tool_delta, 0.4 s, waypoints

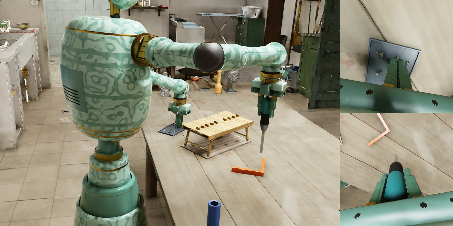R 357 442 1257, 0 100 0, 82 0 -57, 31. L 66 728 1845, 0 100 0, 85 0 -53, 2. Base. Camera 1507, 1 34 94, 100 -2 0

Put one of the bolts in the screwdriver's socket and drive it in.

R540427490500500500469 L495504469487488448501 B500500500
